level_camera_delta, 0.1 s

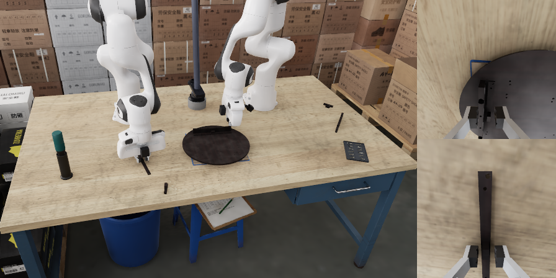R -245 942 1244, 0 100 0, 90 0 44, 22. L 134 878 1476, -4 100 6, 23 7 -97, 22. Camera 961, 2 56 83, 100 -4 0

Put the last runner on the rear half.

R500502500500500500500 L553499496506494504540
